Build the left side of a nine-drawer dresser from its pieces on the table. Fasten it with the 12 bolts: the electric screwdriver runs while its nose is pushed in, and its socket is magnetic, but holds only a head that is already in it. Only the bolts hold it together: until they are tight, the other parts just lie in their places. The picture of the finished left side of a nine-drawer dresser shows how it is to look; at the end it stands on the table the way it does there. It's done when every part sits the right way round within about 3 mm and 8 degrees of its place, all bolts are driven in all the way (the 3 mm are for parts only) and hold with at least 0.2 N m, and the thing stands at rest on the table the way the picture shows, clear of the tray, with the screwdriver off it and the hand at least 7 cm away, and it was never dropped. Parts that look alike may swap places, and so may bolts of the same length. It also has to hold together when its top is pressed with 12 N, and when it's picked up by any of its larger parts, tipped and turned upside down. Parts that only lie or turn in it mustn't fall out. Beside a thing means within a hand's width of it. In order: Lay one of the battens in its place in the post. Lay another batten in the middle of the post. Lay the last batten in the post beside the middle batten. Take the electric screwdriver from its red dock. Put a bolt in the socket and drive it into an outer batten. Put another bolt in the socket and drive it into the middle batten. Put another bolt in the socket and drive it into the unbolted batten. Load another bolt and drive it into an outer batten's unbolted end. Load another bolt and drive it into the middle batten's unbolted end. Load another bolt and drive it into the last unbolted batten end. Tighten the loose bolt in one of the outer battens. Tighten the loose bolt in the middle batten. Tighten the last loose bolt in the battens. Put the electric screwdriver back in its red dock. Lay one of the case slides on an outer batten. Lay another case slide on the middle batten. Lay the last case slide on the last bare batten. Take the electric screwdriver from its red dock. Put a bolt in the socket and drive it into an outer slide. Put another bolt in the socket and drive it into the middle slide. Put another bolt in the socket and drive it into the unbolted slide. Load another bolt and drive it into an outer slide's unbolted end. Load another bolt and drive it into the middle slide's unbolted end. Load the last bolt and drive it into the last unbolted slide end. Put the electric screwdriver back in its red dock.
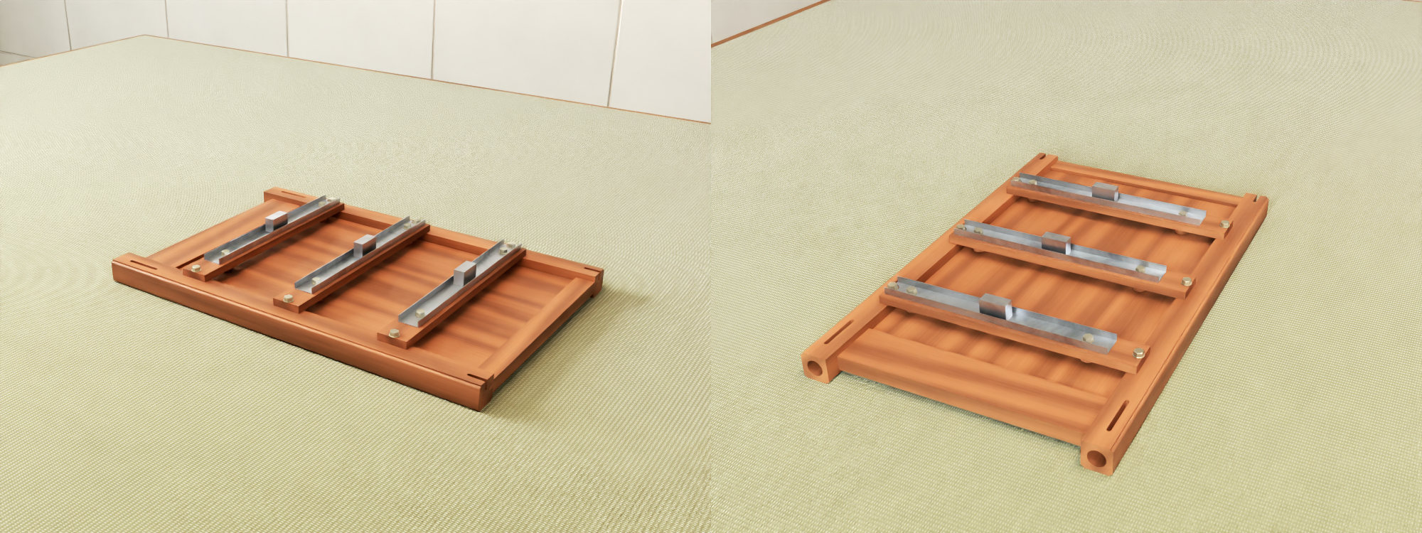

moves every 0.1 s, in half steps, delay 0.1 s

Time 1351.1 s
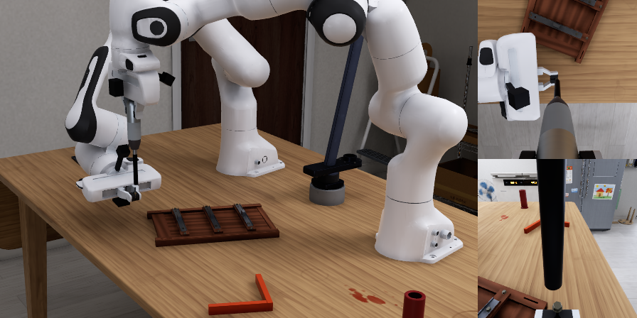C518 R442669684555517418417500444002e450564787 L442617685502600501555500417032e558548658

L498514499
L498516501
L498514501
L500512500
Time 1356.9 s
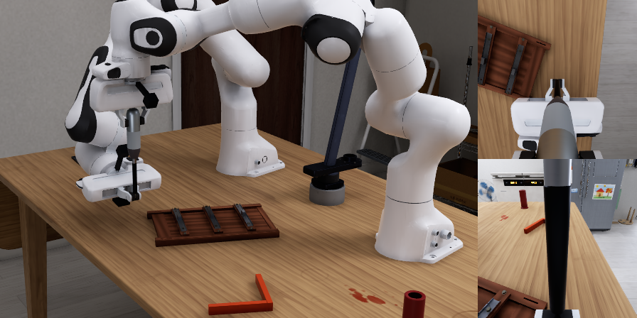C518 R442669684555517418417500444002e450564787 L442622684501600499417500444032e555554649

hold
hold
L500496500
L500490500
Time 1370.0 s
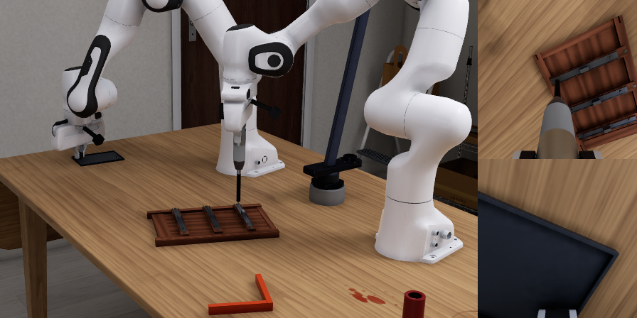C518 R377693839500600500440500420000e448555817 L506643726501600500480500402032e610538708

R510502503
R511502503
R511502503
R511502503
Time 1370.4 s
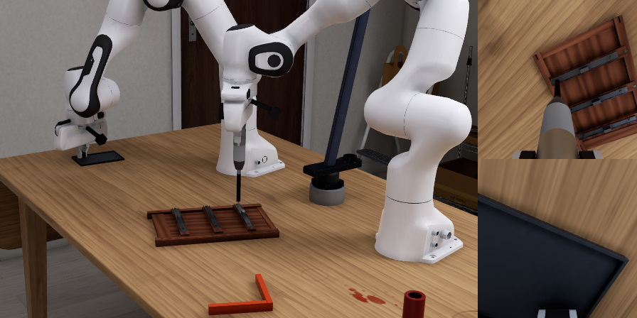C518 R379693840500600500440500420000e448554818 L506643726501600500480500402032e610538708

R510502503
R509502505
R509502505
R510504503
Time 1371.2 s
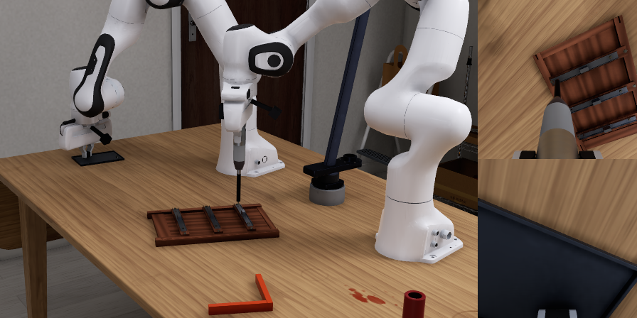C518 R383693841500600500440500420000e450553818 L506643726501600500480500402032e610538708

R500490500
R500490500
R499492498
R498492499
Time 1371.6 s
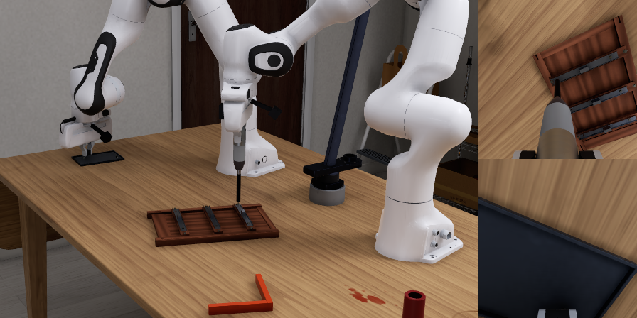C518 R383691841500600500440500420000e451552818 L506643726501600500480500402032e610538708

R498488501
R495484503500500500514
R491484502500500500511
R487486500
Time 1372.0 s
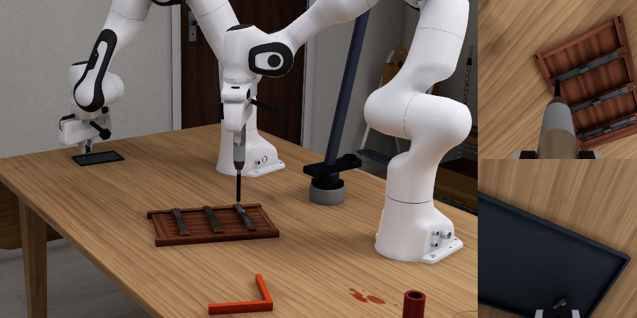C518 R382688841500600500440500420014e452551818 L506643726501600500480500402032e610538708

R487490500
R489494501
R493496502
hold
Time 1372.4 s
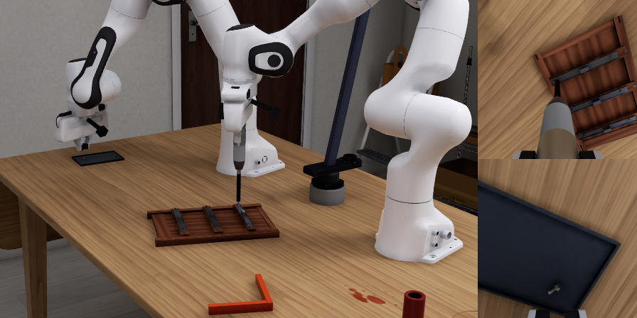C518 R379687841500600500440500420011e452551818 L506643726501600500480500402032e610538708

R500500500
hold
hold
hold
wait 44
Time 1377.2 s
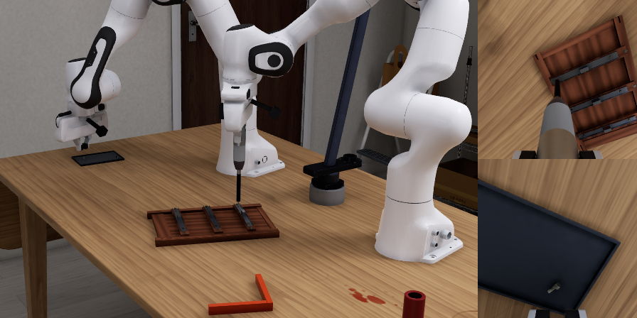C518 R379687841500600500440500420011e452551818 L506643726501600500480500402032e610538708

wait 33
R500500500500506500500
R499500502500516500500
R499500502500526500500
R501502504500532500500
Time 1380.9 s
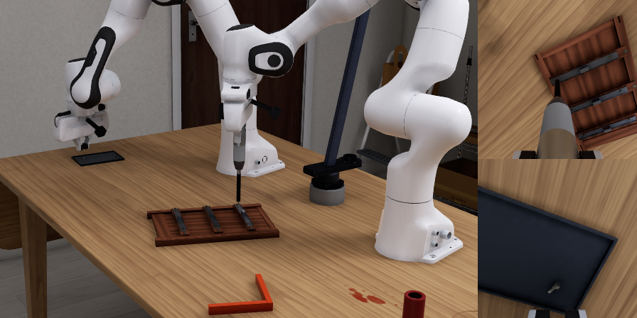C518 R379687842500600500431500427011e452551817 L506643726501600500480500402032e610538708

R501502504500534500500
R501502504500536500500
R499502504500536500500
R500502506500538500500
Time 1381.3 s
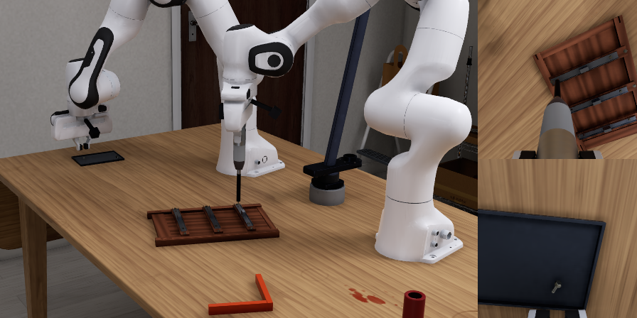C518 R379687843500600499414500448011e452551816 L506643726501600500480500402032e610538708

R501502504500536500500
R500502506500536500500
R501504504500534500500
R499506504500528500500
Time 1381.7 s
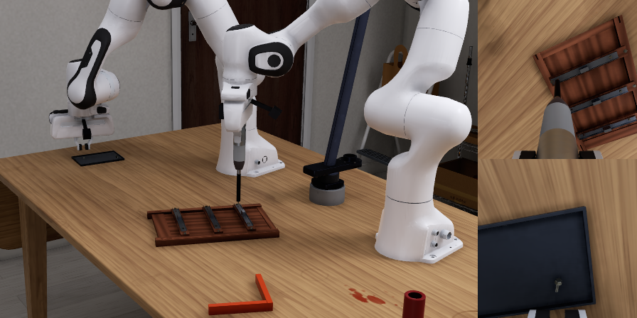C518 R379688844500600499404500473011e451552814 L506643726501600500480500402032e610538708

R499514504500520500500
R499522502500512500500
R502524501
R500518500 L500500500
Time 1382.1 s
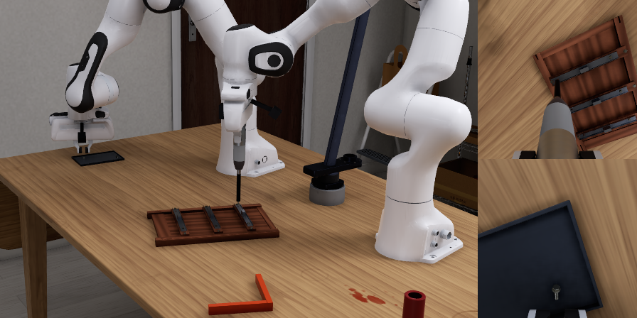C518 R379692844500600499401500484011e448555813 L506643726501600500480500402032e610538708

R500512500
R500508500
R500506500
hold
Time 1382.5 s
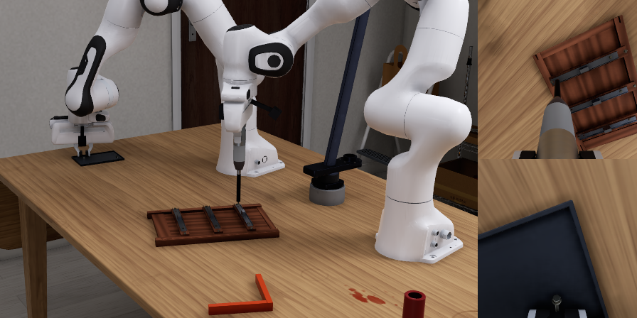C518 R379694844500600499401500483011e447556813 L506643726501600500480500402032e609538708

R500502500
R499502502
hold
R500502500
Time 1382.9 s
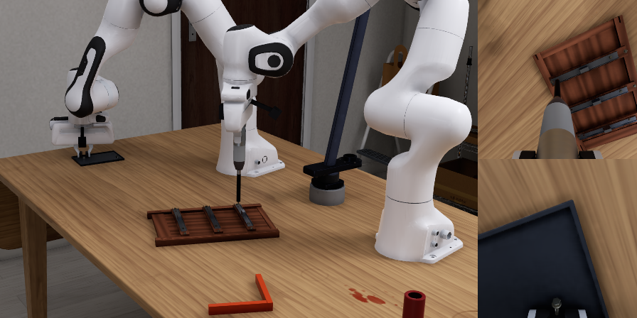C518 R379694844500600499401500483011e447557813 L506643726501600500480500402032e609538708

hold
R500502500
R500502500
hold
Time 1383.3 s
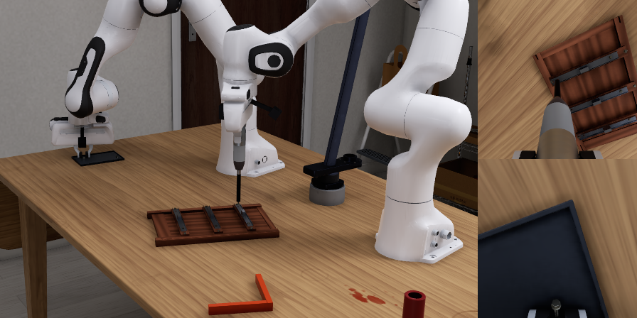C518 R379695844500600499401500484011e447557813 L506643726501600500480500402032e609538708

hold
R500500500500500500489
hold
hold
hold
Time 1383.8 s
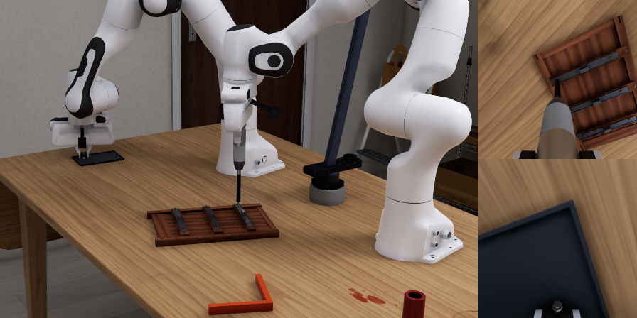C518 R379695844500600499401500484002e447557813 L506643726501600500480500402032e609538708

hold
hold
hold
hold
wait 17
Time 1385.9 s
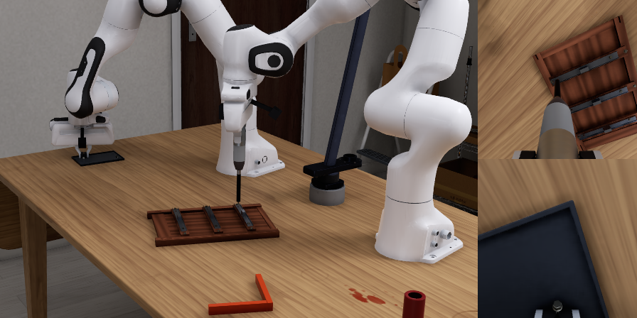C518 R379695844500600499401500484002e447557813 L506643726501600500480500402032e609538708

hold
hold
hold
hold
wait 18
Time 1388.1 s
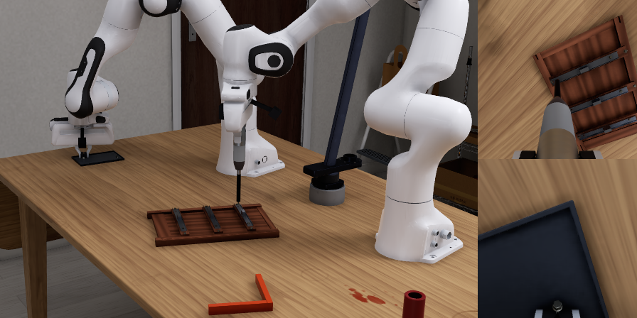C518 R379695844500600499401500483002e447557813 L506643726501600500480500402032e609538708

hold
hold
hold
hold
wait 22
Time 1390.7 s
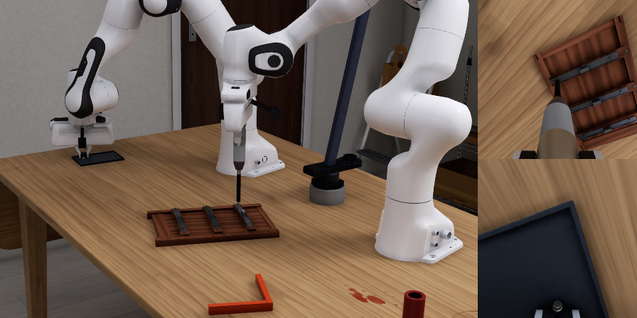C518 R379695844500600499401500483002e447557813 L506643726501600500480500402032e609538708

hold
hold
hold
hold
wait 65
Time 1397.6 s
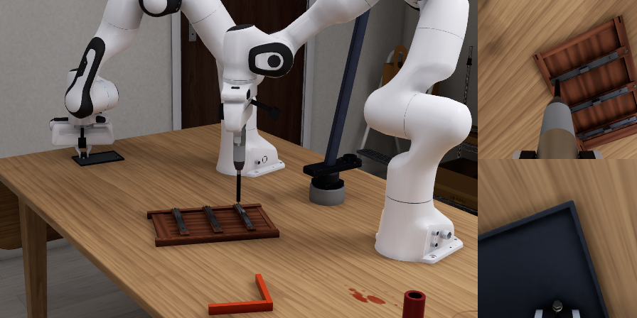C518 R379695844500600499401500483002e447557813 L506643726501600500480500402032e609538708

hold
hold
hold
hold
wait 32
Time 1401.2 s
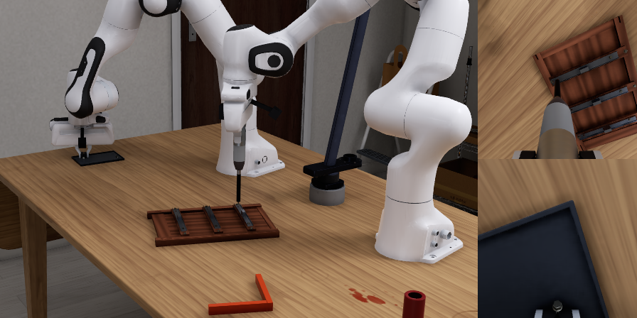C518 R379695844500600499401500483002e447557813 L506643726501600500480500402032e609538708

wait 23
L500500500
L500502500
L500504500
hold
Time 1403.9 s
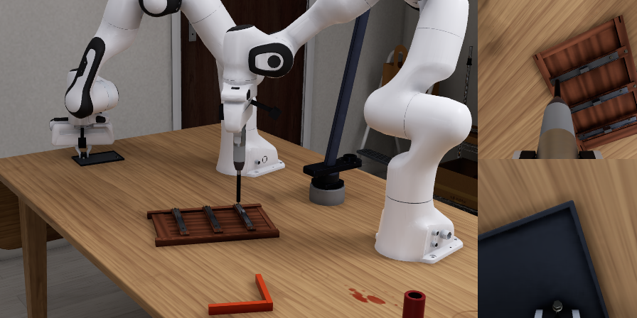C518 R379695844500600499401500483002e447557813 L506644726501600500480500402032e609538707

L500502500
hold
hold
hold
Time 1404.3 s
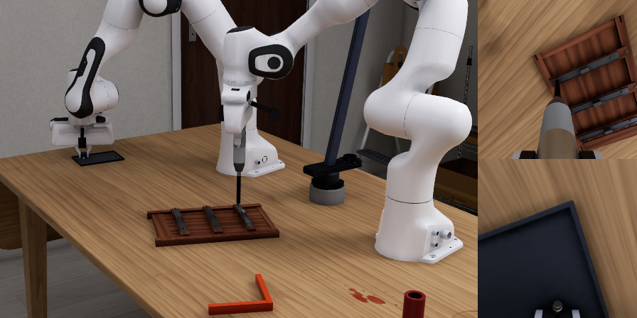C518 R379695844500600499401500483002e447557813 L506644726501600500480500402032e609538707

hold
hold
hold
hold
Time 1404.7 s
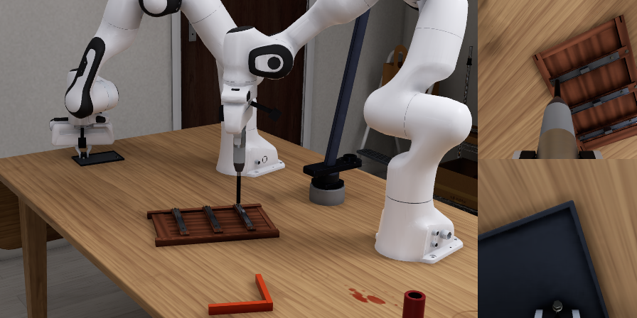C518 R379695844500600499401500484002e447557813 L506644726501600500480500402032e609538707

hold
hold
hold
hold
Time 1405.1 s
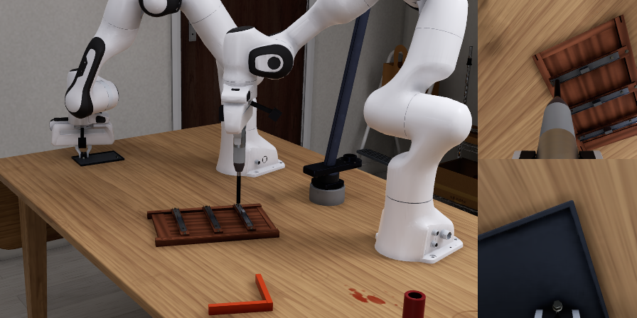C518 R379695844500600499401500483002e447557813 L506644726501600500480500402032e609538707

hold
L500500500
L500502500
L500504500
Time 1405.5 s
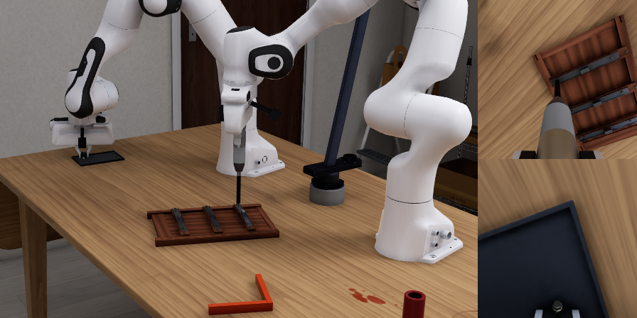C518 R379695844500600499401500484002e447557813 L506644726501600500480500402032e608538707

hold
L501502498
L500502500
L500502500
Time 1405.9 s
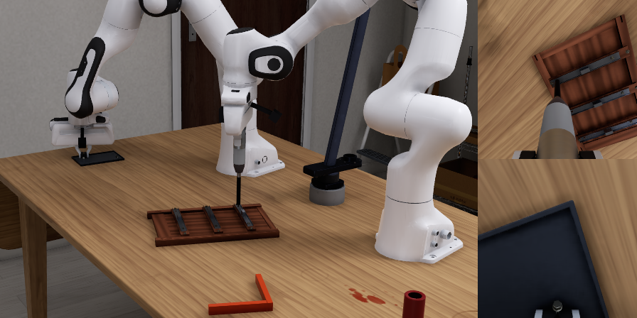C518 R379695844500600499401500483002e447557813 L506645726501600500480500402032e608538707

hold
hold
hold
hold
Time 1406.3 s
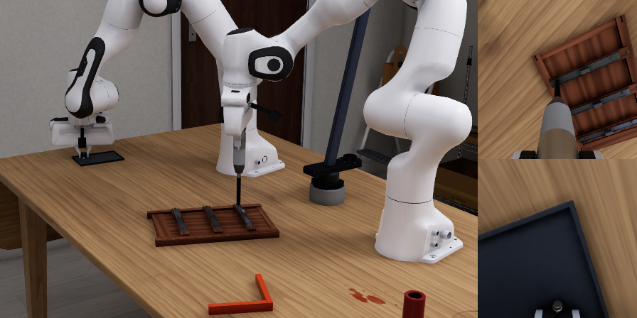C518 R379695844500600499401500484002e447557813 L506645726501600500480500402032e608538707

hold
hold
hold
hold
